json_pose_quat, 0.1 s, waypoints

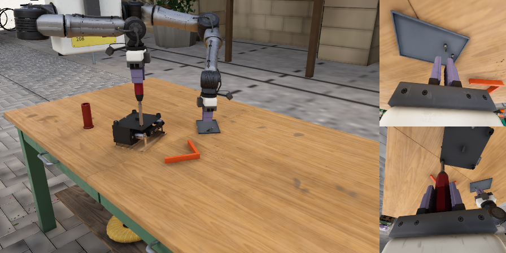R 551 -19 1052, -1 0 -100, -79 61 1, 30. L 536 304 816, -3 -5 -100, 91 -41 0, 11. Base. Camera 1633 -539 1363, -76 52 -39, 57 82 -2
{"right": {"position": [0.551, -0.019, 1.052], "rotation": [0.002, 0.443, -0.897, -0.003], "gripper": 0.030}, "left": {"position": [0.536, 0.304, 0.816], "rotation": [0.014, 0.839, 0.544, -0.026], "gripper": 0.011}, "base": [0.000, 0.000, 0.000]}

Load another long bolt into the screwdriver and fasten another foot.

{"right": {"position": [0.551, -0.019, 1.051], "rotation": [0.003, 0.441, -0.898, -0.003], "gripper": 0.000}, "left": {"rotation": [0.015, 0.840, 0.542, -0.026]}}
